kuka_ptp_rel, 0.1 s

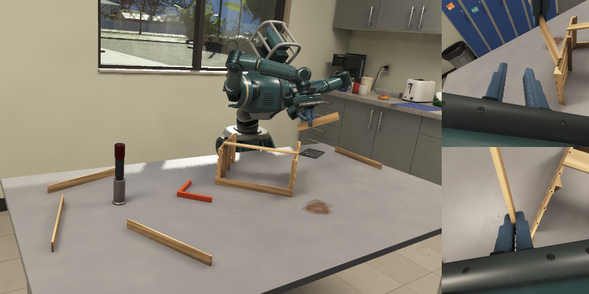R joints -49 147 55 90 -73 65 62, 571 -190 254, 40 2 -92, -23 -97 -12, 4. L joints 109 4 -107 123 -155 93 80, 447 -81 246, 94 -25 -22, -33 -76 -56, 26. Torso joints 291. Base. Camera 1710 -1431 589, -79 55 -28, 55 83 8

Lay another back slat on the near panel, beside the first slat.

R: PTP_REL {A1 -0.90, A2 -0.14, A3 1.37, A4 0.12, A5 -3.74, A6 4.53, A7 -2.78}
R: GRIP(0.0)
L: PTP_REL {A1 -0.04, A2 -0.01, A3 -0.04, A4 0.05, A5 -0.07, A6 0.06, A7 0.05}
